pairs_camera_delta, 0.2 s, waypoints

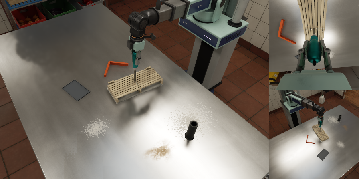R 6 -159 1179, -4 68 73, 48 65 -58, 34. Base. Camera 987, 0 -66 -75

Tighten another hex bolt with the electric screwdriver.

position x=+0 y=+3 z=+3 rotation rx=+0.1 ry=+0.1 rz=-0.1 grip=-10
